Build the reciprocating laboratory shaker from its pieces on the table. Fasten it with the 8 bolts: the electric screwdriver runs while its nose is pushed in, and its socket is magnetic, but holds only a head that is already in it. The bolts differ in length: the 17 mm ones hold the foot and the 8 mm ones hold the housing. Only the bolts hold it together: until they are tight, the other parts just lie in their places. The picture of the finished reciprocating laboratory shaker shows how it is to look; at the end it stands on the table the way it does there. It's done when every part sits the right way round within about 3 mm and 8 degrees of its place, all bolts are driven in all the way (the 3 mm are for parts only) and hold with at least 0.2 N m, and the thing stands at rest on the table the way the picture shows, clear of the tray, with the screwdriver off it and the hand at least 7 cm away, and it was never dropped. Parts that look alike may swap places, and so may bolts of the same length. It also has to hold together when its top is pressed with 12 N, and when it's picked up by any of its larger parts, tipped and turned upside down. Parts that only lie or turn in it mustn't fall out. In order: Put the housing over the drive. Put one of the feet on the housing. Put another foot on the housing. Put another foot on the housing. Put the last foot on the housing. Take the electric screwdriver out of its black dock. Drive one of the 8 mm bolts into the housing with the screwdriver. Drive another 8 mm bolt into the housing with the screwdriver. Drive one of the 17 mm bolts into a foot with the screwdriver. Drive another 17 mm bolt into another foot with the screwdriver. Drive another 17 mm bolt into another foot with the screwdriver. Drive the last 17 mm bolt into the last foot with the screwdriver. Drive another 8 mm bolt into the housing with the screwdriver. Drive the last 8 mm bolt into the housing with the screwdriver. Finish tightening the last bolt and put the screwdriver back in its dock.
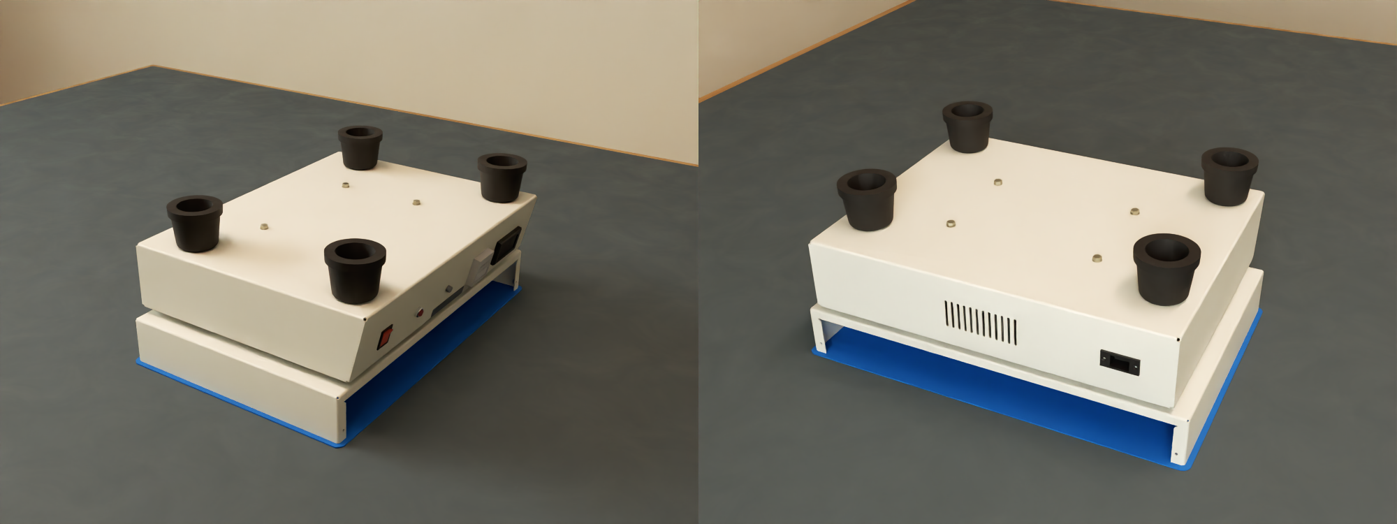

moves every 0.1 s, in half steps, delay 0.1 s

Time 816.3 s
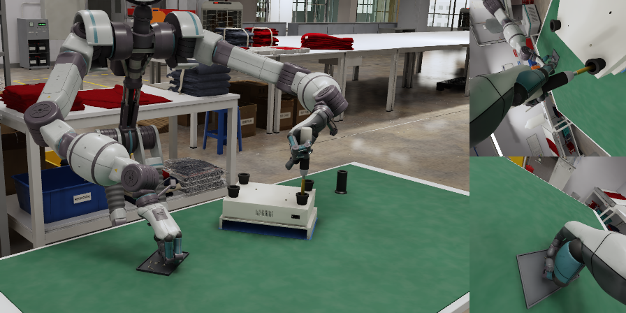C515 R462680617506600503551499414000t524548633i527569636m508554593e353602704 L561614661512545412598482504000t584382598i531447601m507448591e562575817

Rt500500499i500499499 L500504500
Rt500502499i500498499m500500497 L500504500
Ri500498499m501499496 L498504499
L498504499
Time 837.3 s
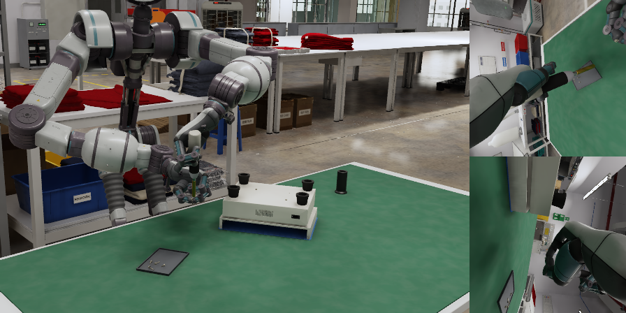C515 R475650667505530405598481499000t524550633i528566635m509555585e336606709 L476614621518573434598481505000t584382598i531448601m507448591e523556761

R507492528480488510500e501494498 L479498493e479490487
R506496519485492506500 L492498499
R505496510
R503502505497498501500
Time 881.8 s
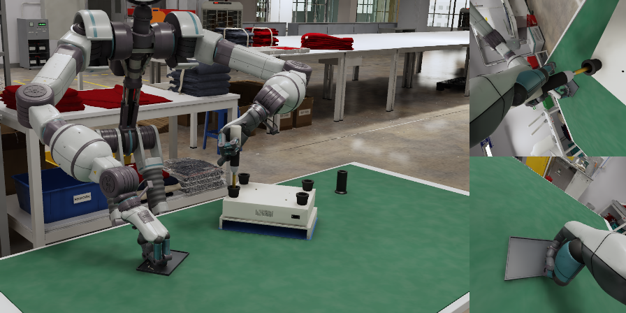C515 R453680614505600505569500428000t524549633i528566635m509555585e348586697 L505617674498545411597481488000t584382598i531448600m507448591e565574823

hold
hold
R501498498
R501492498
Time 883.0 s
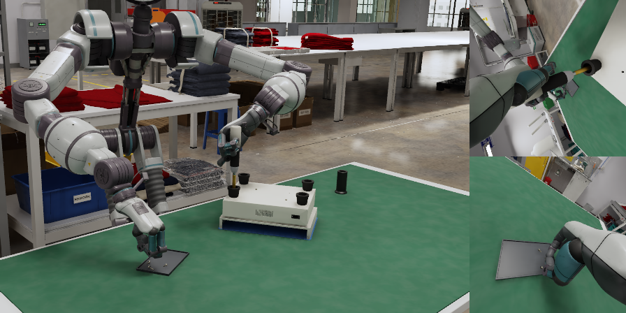C515 R449672610505600505569500428000t524549633i528566635m509555585e345582696 L505617674498545411597481488000t584382598i531448600m507448591e565574823

L501510496
L501510496e499506504
Rt500502499
L501508498
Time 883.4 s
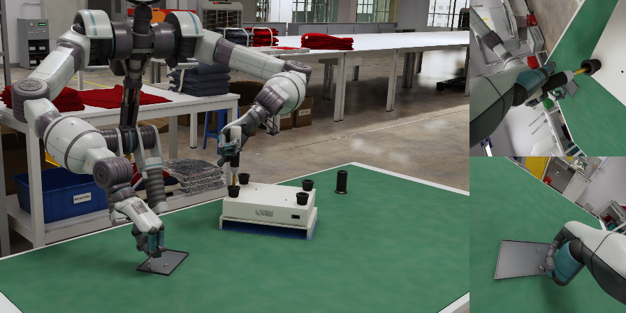C515 R449672610505600505569500428000t524549633i528566635m509555585e345582696 L505617674498546411598481488000t584382598i531448600m507448591e565574823

hold
hold
hold
L501510498
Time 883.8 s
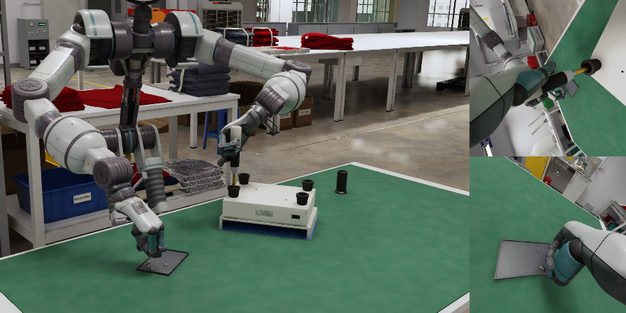C515 R449672610505600505569500428000t524549633i528566635m509555585e345582696 L505617674498546411598481488000t584382598i531448600m507448591e565574823

hold
L499510497
hold
hold
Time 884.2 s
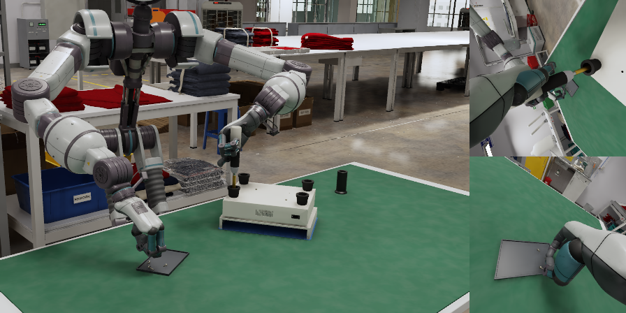C515 R449672610505600505569500428000t524549633i528566635m509555585e345582696 L505617674498546411598481488000t584382598i531448600m507448591e565574823

L500510500
hold
hold
hold
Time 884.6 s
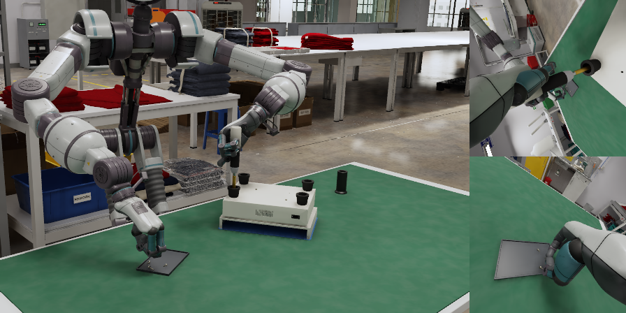C515 R449672610505600505569500428000t524549633i528566635m509555585e345582696 L505617674498545411598481488000t584382598i531448600m507448591e565574823

hold
hold
L501510498
hold
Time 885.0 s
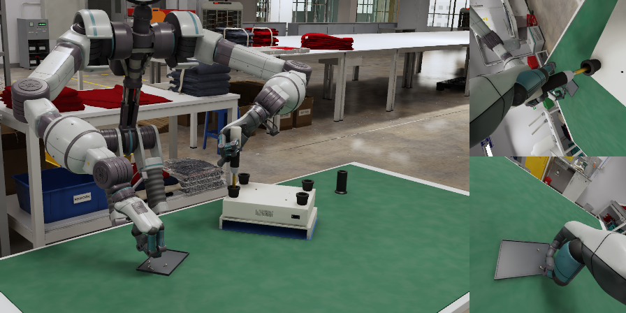C515 R449672610505600505569500428000t524549633i528566635m509555585e345582696 L505617674498545411598481488000t584382598i531448600m507448591e565574823

hold
hold
L499510497
hold
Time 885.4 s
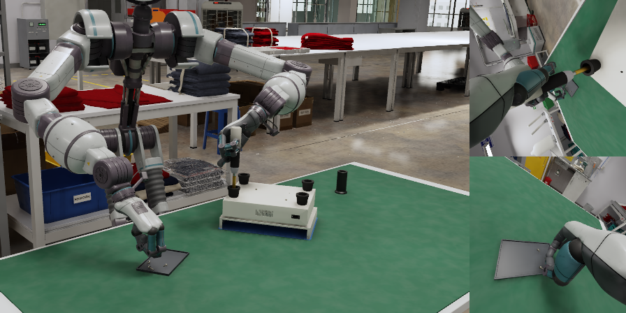C515 R449672610505600505569500428000t524549633i528566635m509555585e345582696 L505617674498546411598481488000t584382598i531448600m507448591e565574823

hold
L500510500
hold
hold
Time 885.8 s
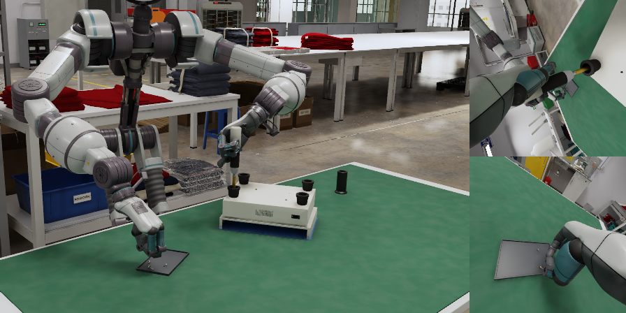C515 R449672610505600505569500428000t524549633i528566635m509555585e345582696 L505618674498545411597481488000t584382598i531448600m507448590e565574823

hold
hold
L499510497
hold
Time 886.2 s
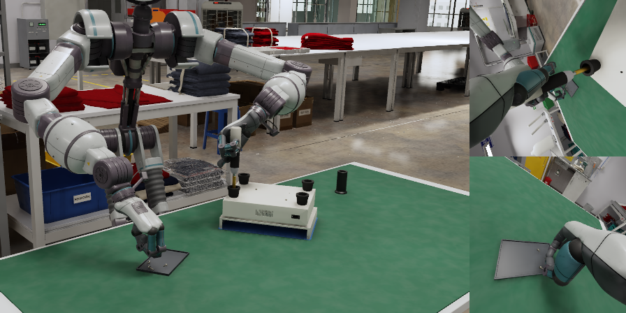C515 R449672610505600505569500428000t524549633i528566635m509555585e345582696 L505618674498545411597481488000t584382598i531448600m507448591e565574823

hold
hold
L501510498
hold
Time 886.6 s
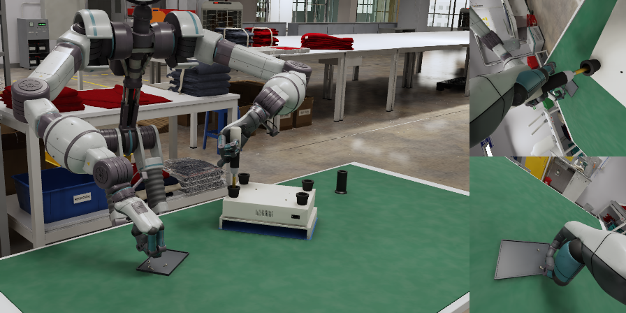C515 R449672610505600505569500428000t524549633i528566635m509555585e345582696 L505618674498545411597481488000t584382598i531448600m507448591e565574823

hold
hold
hold
hold
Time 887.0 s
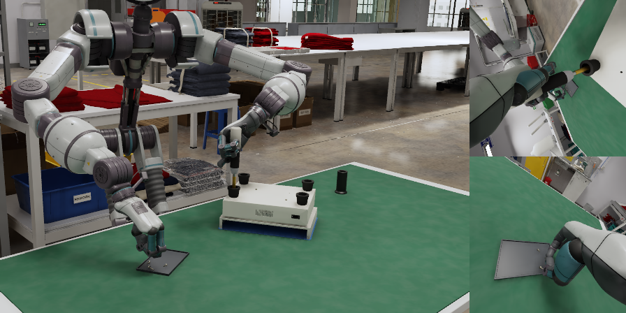C515 R449672610505600505569500428000t524549633i528566635m509555585e345582696 L505618674498546411598481488000t584382598i531448600m507448591e565574823

hold
hold
hold
L499506497i500500493
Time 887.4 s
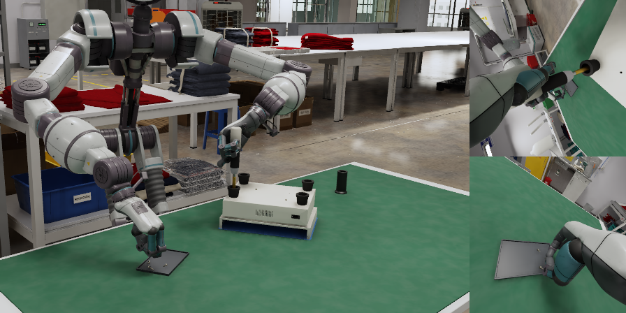C515 R449672610505600505569500428000t524549633i528566635m509555585e345582696 L505618674499545411598481489000t584382598i531449600m507448590e565574823

Rt499501499 L499504497497500501500
L500500500
L500498500
Rt500501500 L498498499
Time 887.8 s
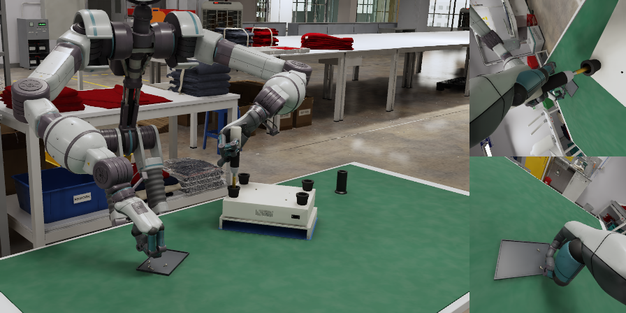C515 R449673610505600505569500428000t523549632i528566635m509555585e345582696 L505617674498546411598481489000t584382598i531449600m507448590e565574823

hold
hold
L501500498500500500500m501499493
R498502499
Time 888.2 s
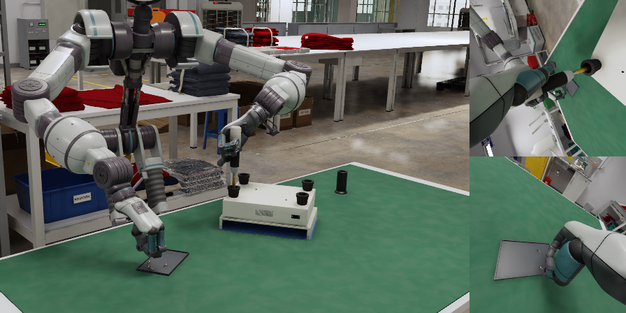C515 R449672610505600505569500428000t524549633i528566635m509555585e345582696 L505617674498546411597481489000t585382598i531449600m507448590e565574823

hold
hold
L500500500
hold
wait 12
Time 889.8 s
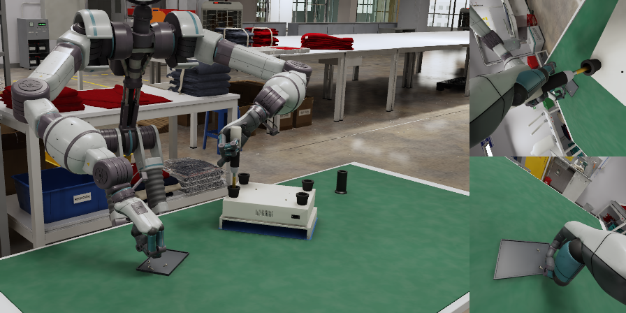C515 R449673610505600505569500428000t524549633i528566635m509555585e345582696 L505617674498546411598481489000t585382598i531449600m507448590e565574823

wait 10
L498502499498500499500
L498506499496500499500
L498508499496500499500
L501512498496500499500
hold
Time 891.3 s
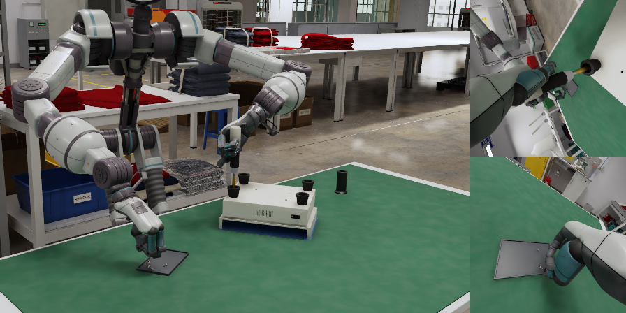C515 R449672610505600505569500428000t524549633i528566635m509555585e345582696 L505617674499545411597480489000t584382598i531449600m507448590e565574823

hold
hold
L499508497i500500493
hold
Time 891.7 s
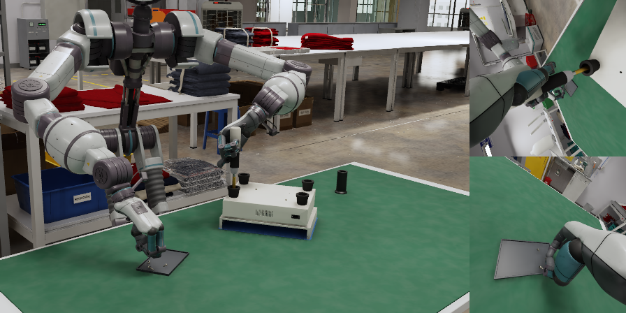C515 R449673610505600505569500428000t524549633i528566635m509555585e345582696 L505618674499545411597480489000t584382597i531449600m507449590e565574823

Rt501502499
hold
hold
hold
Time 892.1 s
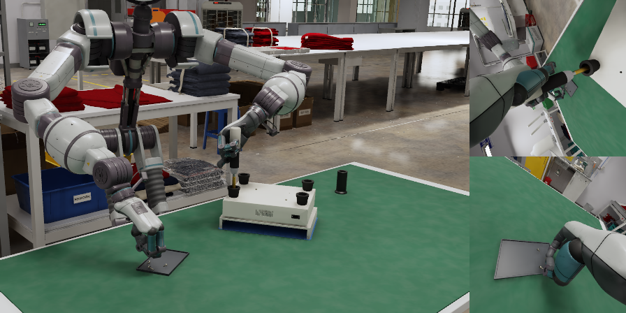C515 R449673610505600505569500428000t524549633i528566635m509555585e345582696 L505618674499545411597480489000t584382597i531449600m507449590e565574823

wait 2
L501506498
L501502498
L500498500
L500498500498500499500
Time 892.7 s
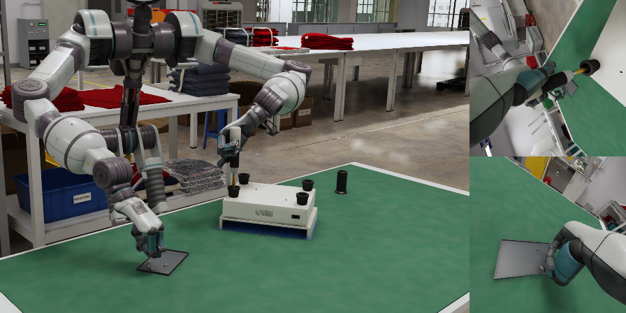C515 R449673610505600505569500428000t524549633i528566635m509555585e345582696 L505617674499545411597480489000t584382597i531449600m507449590e565574823

L500500500
L498500499
hold
hold
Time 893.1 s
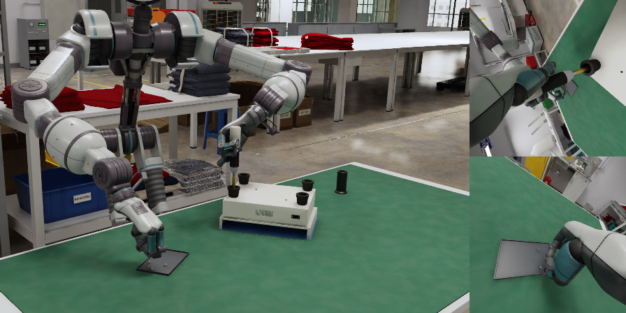C515 R449673610505600505569500428000t524549633i528566635m509555585e345582696 L505617674499545411597480489000t584382597i531449600m507449590e565574823

hold
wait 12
R500500500
hold
hold
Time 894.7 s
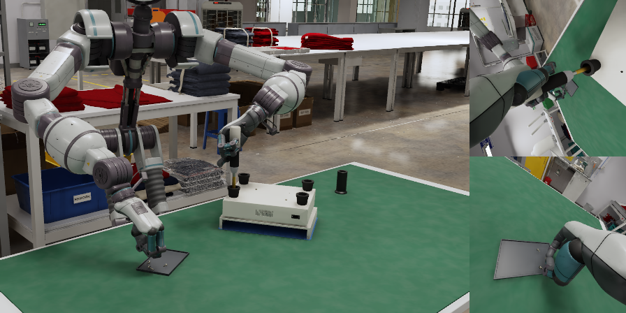C515 R449673610505600505569500428000t524549633i528566635m509555585e345582696 L505617674499545411597479489000t584382597i531449600m507449590e565574823

hold
hold
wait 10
Rt500501500
hold
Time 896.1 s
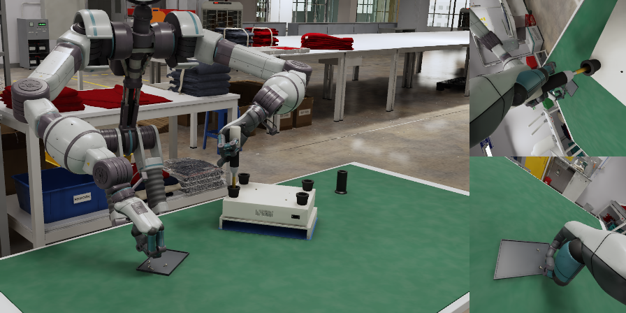C515 R449673610505600505569500428000t524549633i528566635m509555585e345582696 L505617674499545411597479489000t584382597i531449600m507449590e565574823

hold
hold
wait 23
R500498500
R501492503497498501500
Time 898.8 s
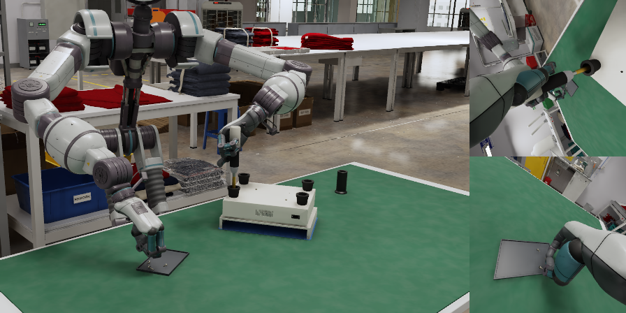C515 R449672610505600505569500428000t524549633i528566635m509555585e345582696 L505617674499545411597479489000t584382597i531449600m507449590e565574823

R504484508495498503500
R510480520489494502500
R514476532484492505500
R519478544476488509500
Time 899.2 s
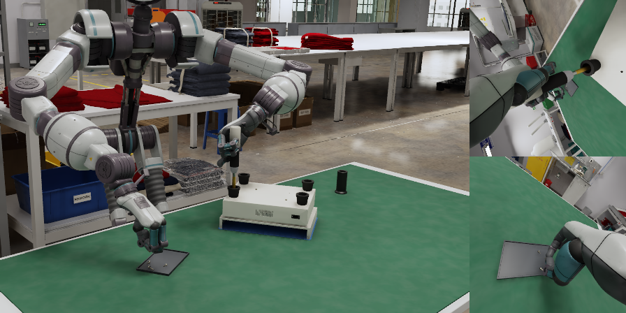C515 R451668615502600495572495431000t524549633i528566635m509555585e341580696 L505617674499545411597479489000t584382597i531449600m507449590e565574823

R521478551469486511500
R525482557467484510500
R525482557467484510500e476508509 L501500498
R527482558465484509500 L501498498
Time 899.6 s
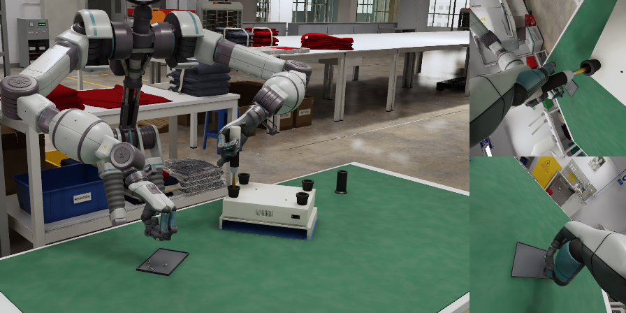C515 R455664624498597475579487440000t524549633i528566635m509555585e335580697 L505617674499545411597479489000t584382597i531449600m507449590e565574823

R524486559465486511500 L501492498500500500500
R523488556465486511500 L500484500e504486499
R523486556465484511500 L500472500501500498500
R523486556465484511500e496518507 L500458500
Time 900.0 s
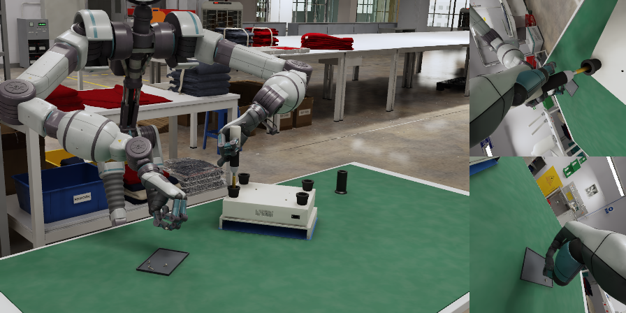C515 R460661634495587451586479453000t524550633i528566635m509555585e332585699 L505615674499545411597479489000t585382598i531449600m507448590e566572823

R521488558466484512500 L497454497504500499500
R521488558466484512500 L493454489
R523486556465484511500 L486454474506496500500e494464466
R523490556465484511500 L474468458511494499500
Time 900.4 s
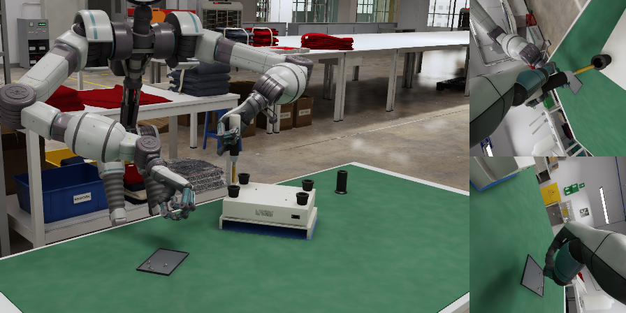C515 R464657645496572431592476469000t524550633i528566635m509555585e332589701 L504606672500547412597479489000t585382598i531449600m507448590e566567820

R524492555465486511500 L462478438513492500500e475462424
R522494554465486511500 L447502425517490499500
R522494554465484511500 L443514413517488499500e452470393
R522490554465484511500 L442520411520488498500
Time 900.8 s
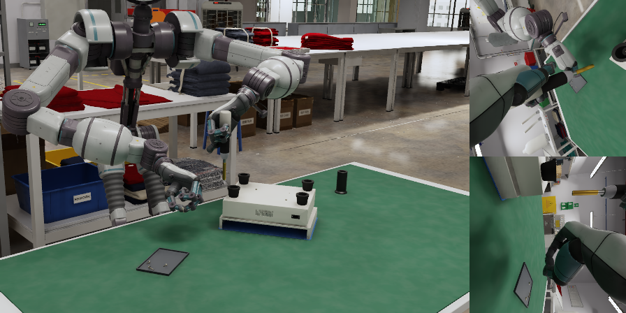C515 R470653657500550413597478487000t524550633i528566635m509555585e334594703 L494606655506556417598480494000t585382598i531449600m507448590e559561802

R521492556466484512500e516516503 L443520411520488498500e435476392
R522488554465486509500 L443514411517488499500
R520490553465486509500 L443518413519488500500e420480399
R519492549470486509500t500501499 L443520413519488500500
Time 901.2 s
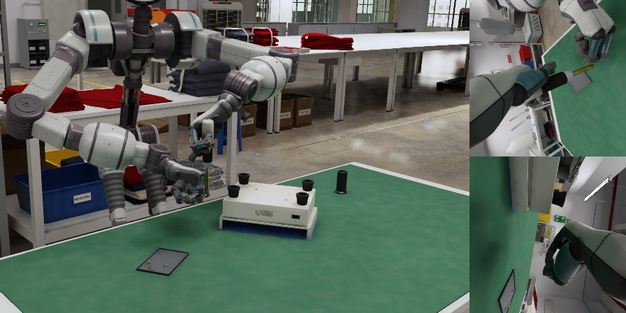C515 R474651667506531405598483500000t524550633i528566635m509555585e337597704 L484610639512565425598481499000t585382598i531449600m507448590e544558780

R516490539474488508500e515502501 L442520415518488498500
R510492527483492507500 L449518421515488499500
R507494517488496504500 L459510433513490498500
R503502510495498503500 L473512455511492499500
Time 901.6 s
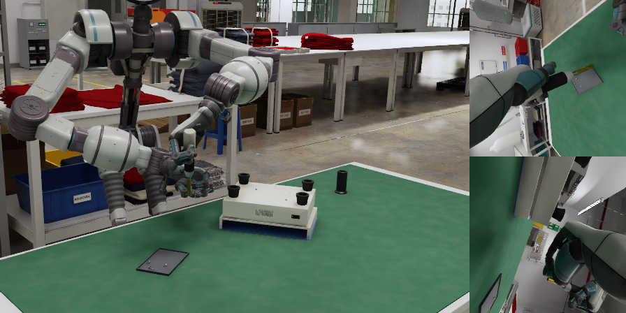C515 R476649673511517402599488509000t524550633i528566635m509555585e339598704 L473615622518573434598480504000t584382598i531449600m507448590e525556763

L484506471
L496500488503498499500
hold
hold
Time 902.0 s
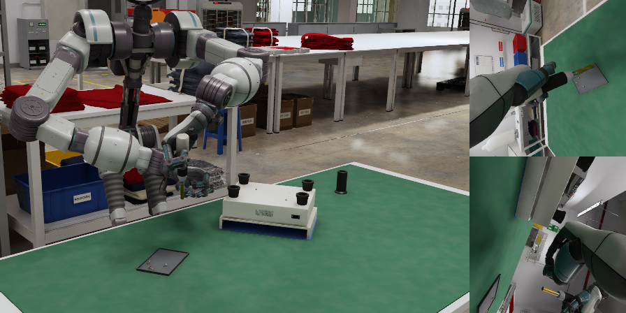C515 R477648673511517402599488509000t524550633i528566635m509555585e340598704 L472615619519574436598479505000t584382598i531449600m507448590e519557759

L499498502
hold
hold
hold
hold
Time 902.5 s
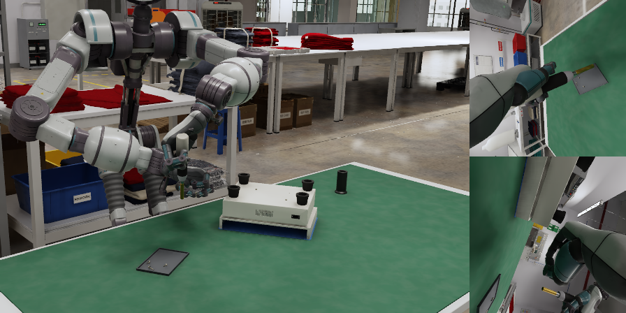C515 R477649673511517402599488509000t524550633i528566635m509555585e340598704 L472615619519574435598479505000t584382598i531449600m507448590e519556759

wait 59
Ri500498499
hold
hold
hold
hold
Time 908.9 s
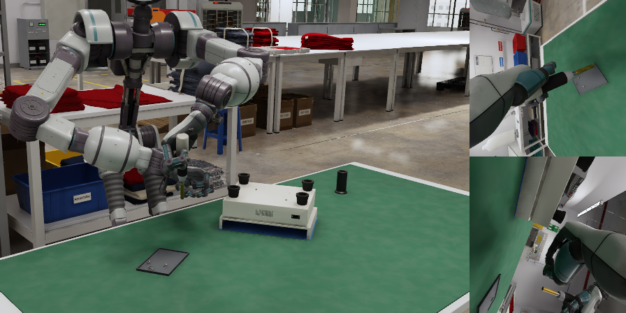C515 R477649673511517402599488509000t524549633i528565635m509555585e340598704 L472615619519574435598479505000t584382598i531449600m507448590e519557759

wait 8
R497498495 L499498502501502503500
R496498488 L497496501501506503500
R489500475 L493498502501514504500
R487502464 L489498502500520506500e492516497
R481502451 L486500504499526508500
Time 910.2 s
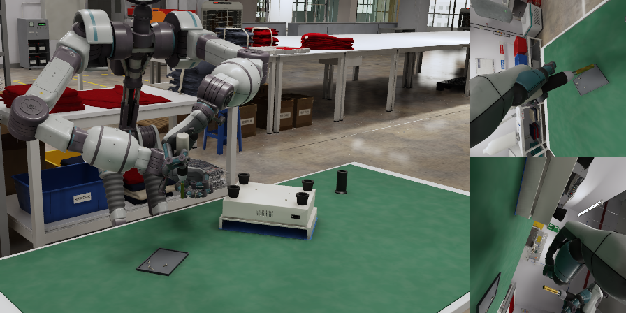C515 R475648668511517402599488509000t524549633i528565635m509555585e338597704 L470615620511574434598482497000t584382598i531449600m507448590e518559758

R479502442e481480494 L484496503499530508500
R477502437 L482496504501534511500
R479502438 L480498504501534511500
R479502442 L480500502501532511500
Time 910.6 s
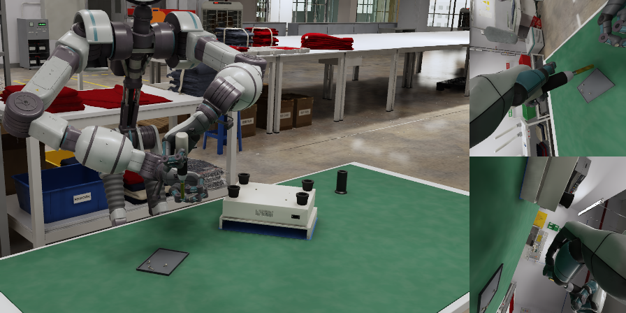C515 R471649657511517402599488509000t524549633i528565635m509555585e334594703 L467615620493573432597488477000t584382598i531449600m507448590e513564756

R483498450 L481498500499526508500
R489498465 L487498502501520504500
R494498479e497490497 L491496501501514503500
R497498490
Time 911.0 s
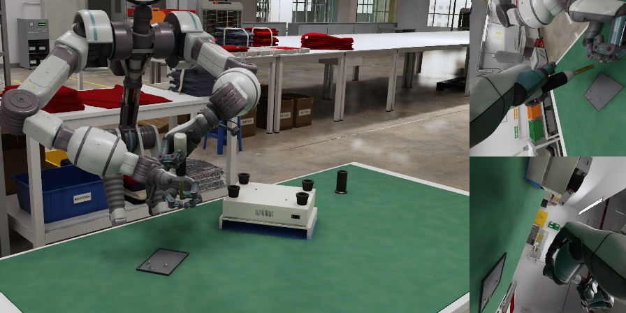C515 R468649648511517402599488509000t524549633i528565635m509555585e332592702 L463615620477572434591493460000t584382598i531449600m507448590e505565752

L499498502
hold
hold
hold
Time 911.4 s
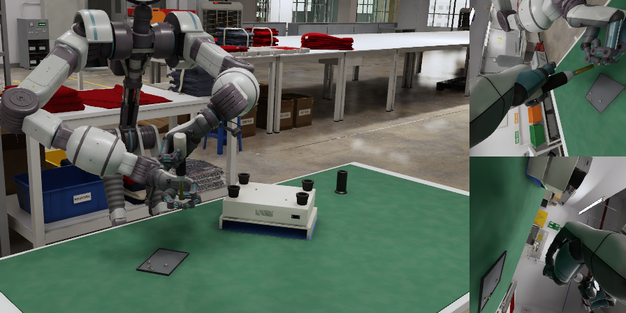C515 R468649647511517402599488509000t524549633i528565635m509555585e332592702 L463615620476572435591493459000t584382598i531449600m507448590e504565752

hold
hold
Rt501502500
hold
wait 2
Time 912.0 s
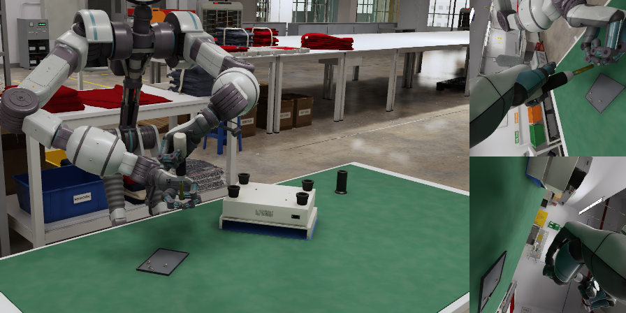C515 R468649647511517402599488509000t524550633i528565635m509555585e332592702 L463615620477572435591493459000t584382598i531449600m507448590e504565752

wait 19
Ri500499500
hold
hold
Rt500502499i500498499
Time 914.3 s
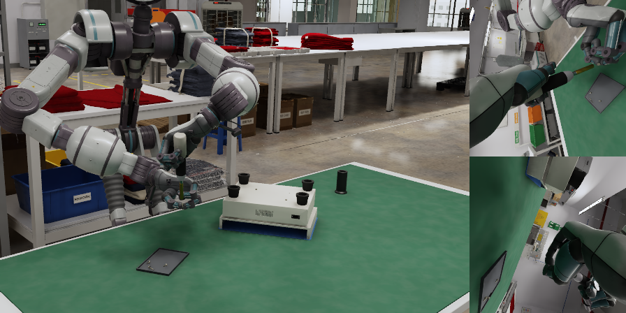C515 R468649647511517402599488509000t524550633i528565635m509555585e332592702 L463615620477572435591493459000t584382598i531449600m507448590e505565752

hold
hold
hold
hold
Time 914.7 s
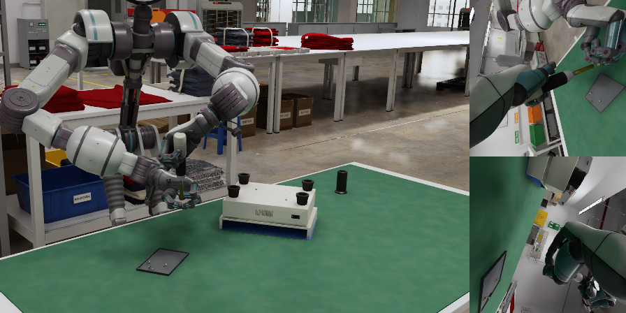C515 R468649647511517402599488509000t524550633i528565635m509555585e332592702 L463615620477572435591493459000t584382598i531449600m507448590e504565752

hold
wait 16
L503502505499500502500
L509510510498500506500
L513516511497500508500
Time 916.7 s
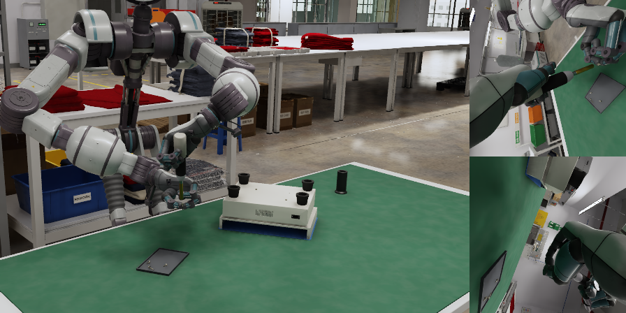C515 R468649647511517402599488509000t524550633i528565635m509555585e332592702 L464616621475571434591495460000t584382598i531449600m507448590e506567753

L508512507
L501508503
L497504501
L497504503
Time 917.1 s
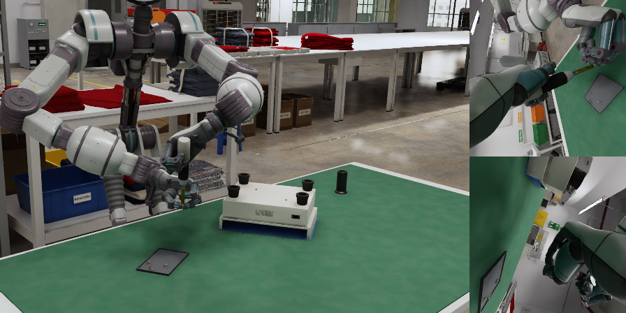C515 R468649647511517402599488509000t524550633i528565635m509555585e332591702 L464618622474570433591496459000t584382598i531449600m507448590e507569754

L498502506498500499500
L501498511496504501500e520502511
L497496516493512502500
L497492516490508499500
